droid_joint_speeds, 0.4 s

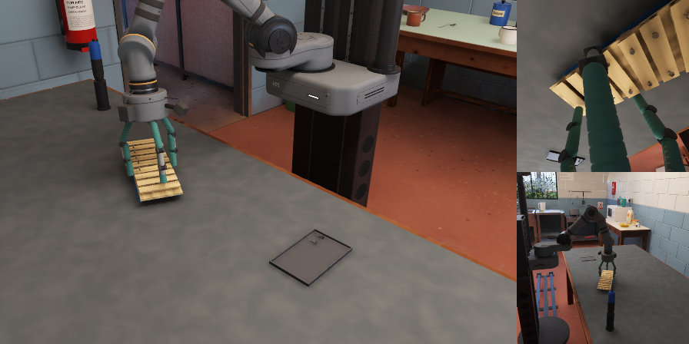R joints -2 22 38 120 16 28 -31, 536 -65 38, 5 15 -99, -30 -94 -16, 110. Torso joints 709. Base. Camera 1083 824 612, -62 -61 -49, -71 71 1

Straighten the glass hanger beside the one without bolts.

[0.00, 0.00, 0.00, 0.00, 0.00, 0.00, 0.00, 0.16, 0.000, 0.000, 0.000, 0.000]
